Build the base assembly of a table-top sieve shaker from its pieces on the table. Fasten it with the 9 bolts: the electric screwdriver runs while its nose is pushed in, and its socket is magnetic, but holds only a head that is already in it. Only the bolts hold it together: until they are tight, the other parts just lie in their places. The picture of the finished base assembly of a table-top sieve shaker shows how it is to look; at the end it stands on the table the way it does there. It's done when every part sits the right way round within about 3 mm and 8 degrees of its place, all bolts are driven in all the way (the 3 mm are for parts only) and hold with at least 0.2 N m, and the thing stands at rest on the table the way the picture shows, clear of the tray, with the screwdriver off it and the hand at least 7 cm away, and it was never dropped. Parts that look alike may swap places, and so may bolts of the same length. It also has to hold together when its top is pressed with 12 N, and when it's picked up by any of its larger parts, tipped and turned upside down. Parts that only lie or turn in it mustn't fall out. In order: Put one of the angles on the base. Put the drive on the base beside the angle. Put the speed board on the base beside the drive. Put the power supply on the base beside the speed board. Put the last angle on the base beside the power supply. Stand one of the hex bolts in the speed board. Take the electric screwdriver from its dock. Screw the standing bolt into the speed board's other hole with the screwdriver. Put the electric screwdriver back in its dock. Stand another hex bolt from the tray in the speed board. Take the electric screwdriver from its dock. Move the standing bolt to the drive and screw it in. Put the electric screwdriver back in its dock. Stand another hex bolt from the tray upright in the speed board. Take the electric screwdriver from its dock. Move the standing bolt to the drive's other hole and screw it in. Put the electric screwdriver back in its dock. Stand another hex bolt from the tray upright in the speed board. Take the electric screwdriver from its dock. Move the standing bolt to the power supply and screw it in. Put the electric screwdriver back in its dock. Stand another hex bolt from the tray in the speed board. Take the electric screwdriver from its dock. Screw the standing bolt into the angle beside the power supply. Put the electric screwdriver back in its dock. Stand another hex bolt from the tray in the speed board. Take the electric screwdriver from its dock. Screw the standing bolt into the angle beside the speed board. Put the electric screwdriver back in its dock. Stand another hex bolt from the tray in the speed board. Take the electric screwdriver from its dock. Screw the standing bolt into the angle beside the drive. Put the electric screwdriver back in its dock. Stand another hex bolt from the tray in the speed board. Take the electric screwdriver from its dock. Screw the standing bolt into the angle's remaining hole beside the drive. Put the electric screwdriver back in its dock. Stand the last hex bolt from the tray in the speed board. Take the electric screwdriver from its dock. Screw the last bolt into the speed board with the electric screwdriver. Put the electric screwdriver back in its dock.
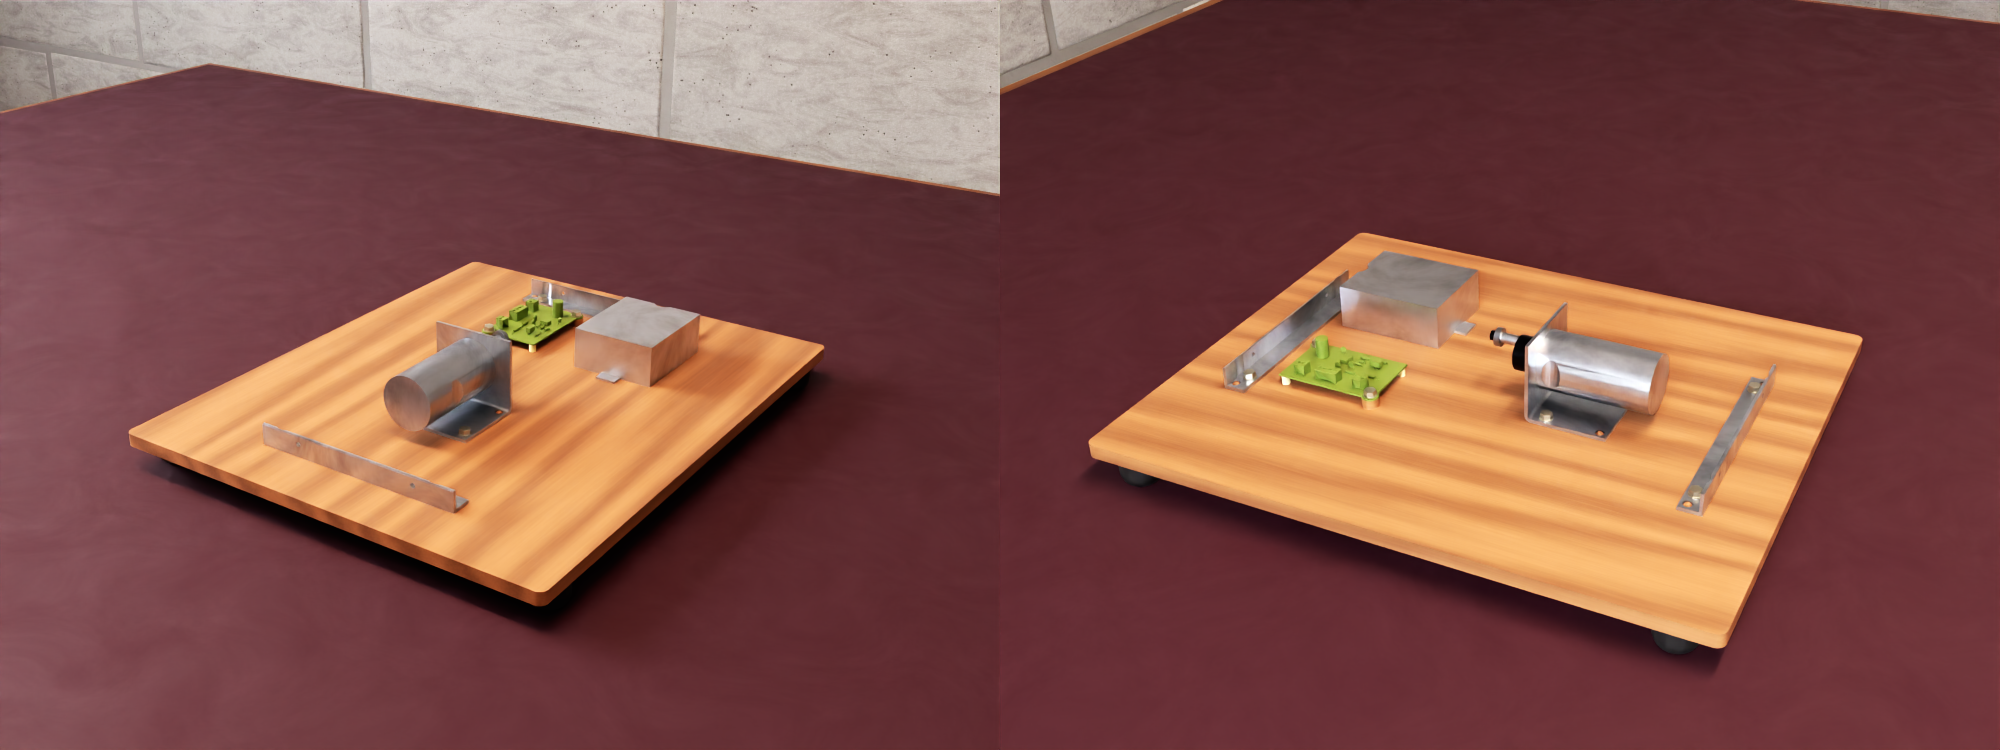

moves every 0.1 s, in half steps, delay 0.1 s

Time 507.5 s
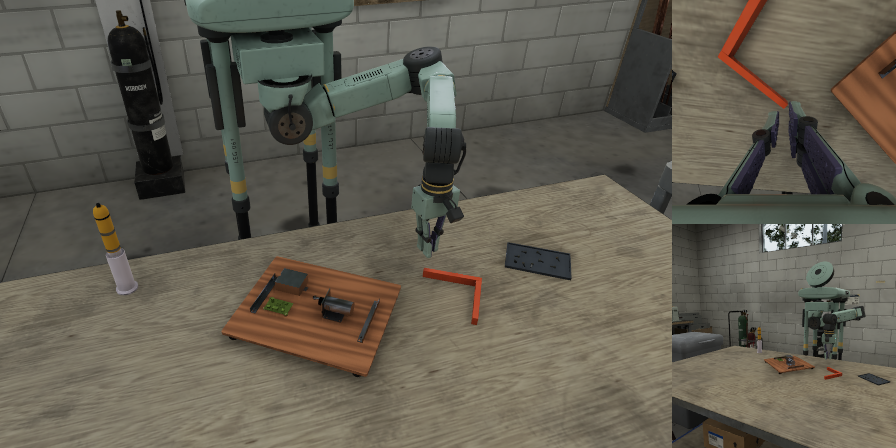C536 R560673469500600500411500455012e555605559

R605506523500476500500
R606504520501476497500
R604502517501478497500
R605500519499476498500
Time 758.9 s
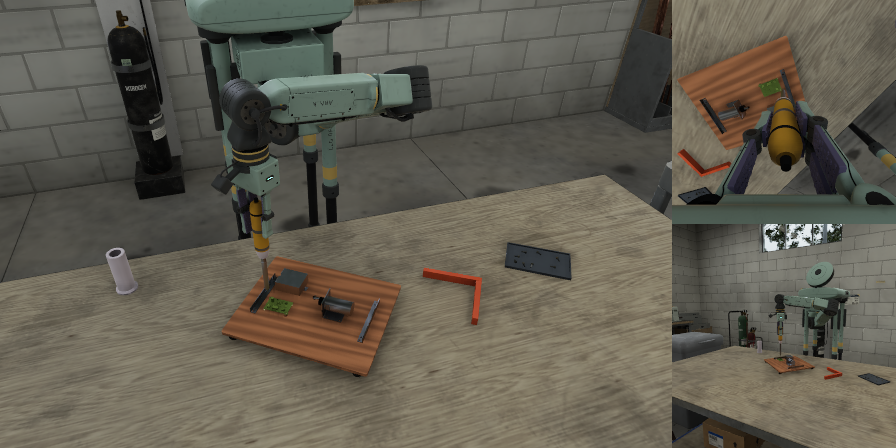C536 R464638443499600502423498564029e536593494

R533486453
R533508453
R527524459
R519532469
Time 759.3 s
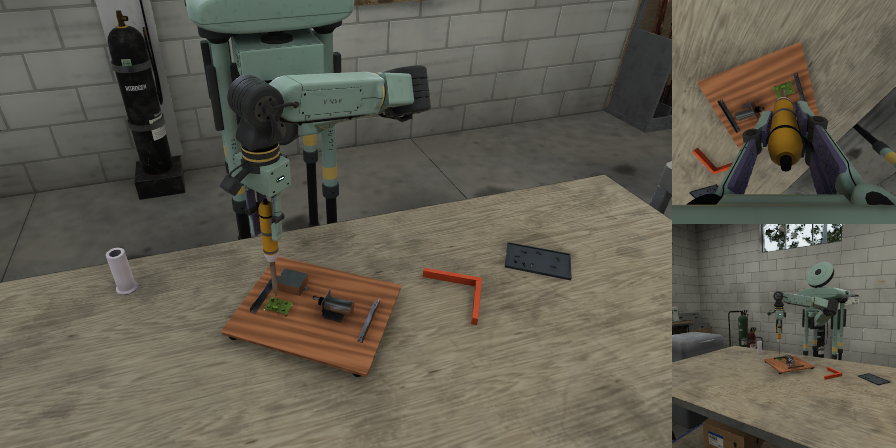C536 R470637434499600502423498564029e535595492

R511528482
R504520491
hold
hold
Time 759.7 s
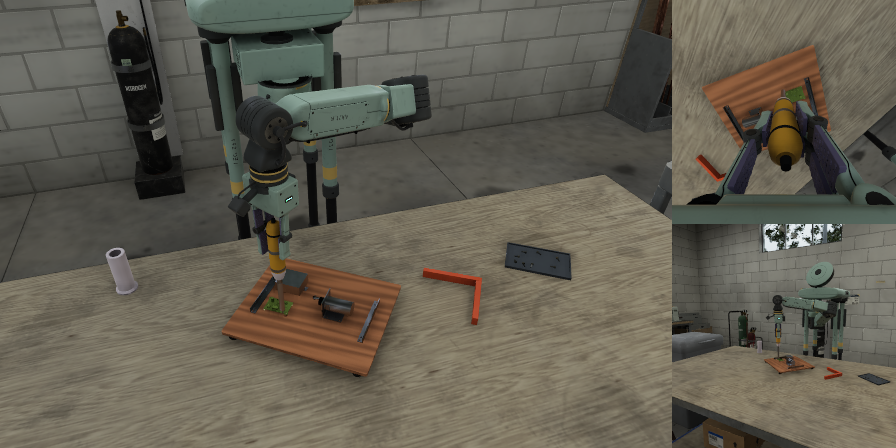C536 R472643430499600502423498564029e536598491

hold
hold
hold
hold
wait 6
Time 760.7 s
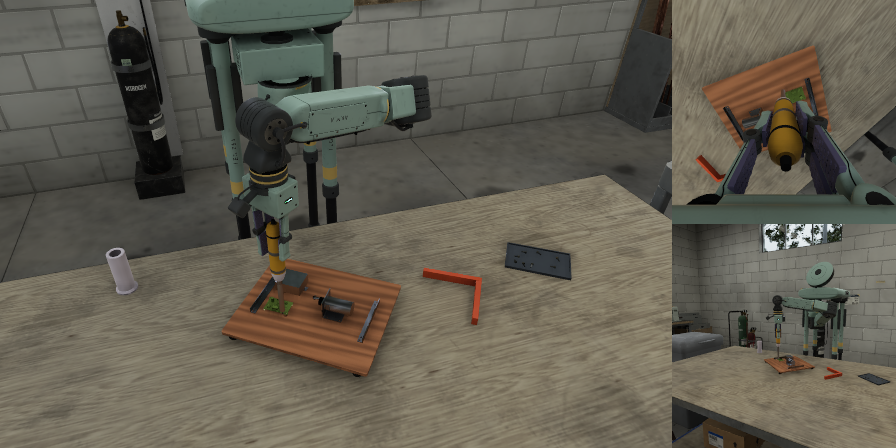C536 R472643430499600502423498564029e536597491

hold
hold
hold
hold
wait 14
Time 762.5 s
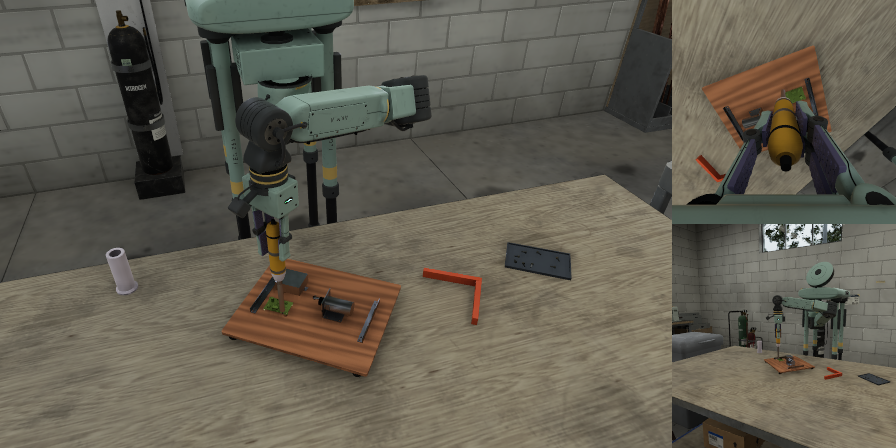C536 R472643430499600502423498564029e536597491

hold
hold
hold
hold
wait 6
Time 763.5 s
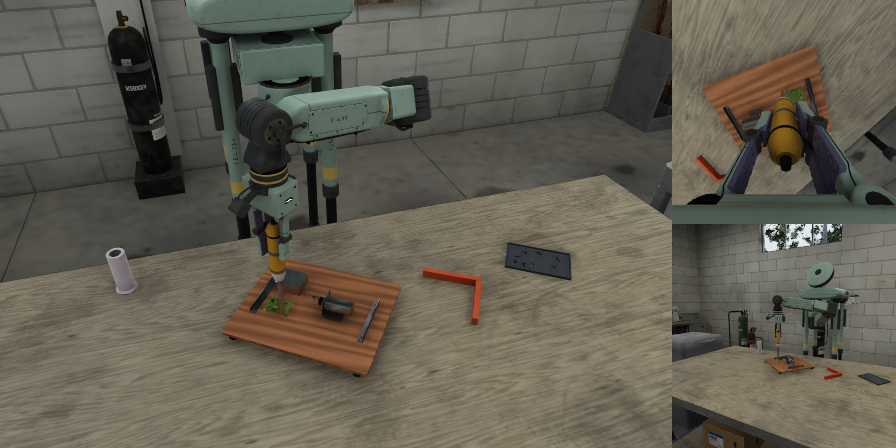C536 R472643430499600502423498564029e536597491

hold
hold
hold
hold
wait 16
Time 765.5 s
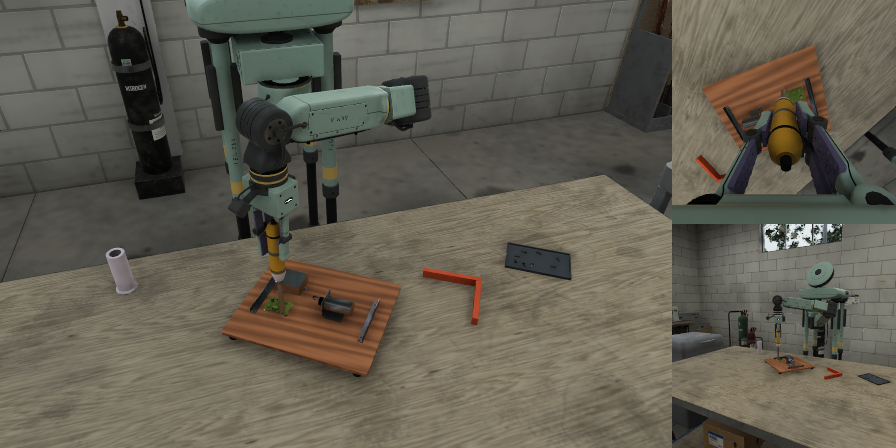C536 R472643430499600502423498564029e536597491

hold
hold
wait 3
R501500506
R505504513
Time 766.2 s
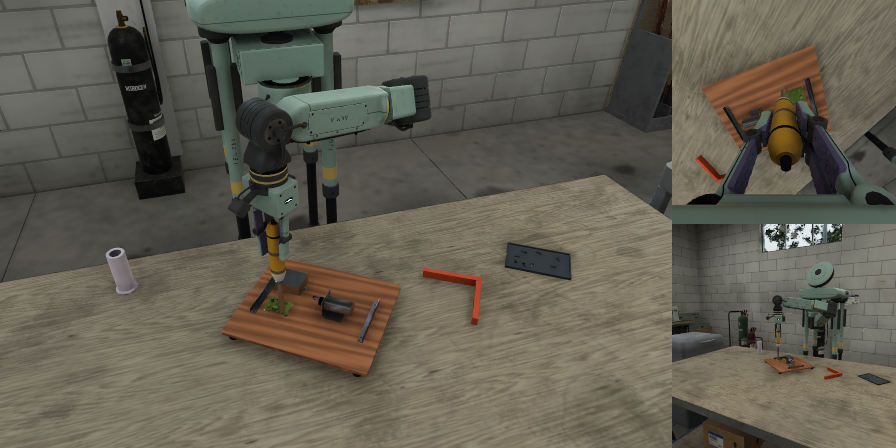C536 R472643431499600502423498564029e536598492

R508504514
R505504509
R502504503
hold
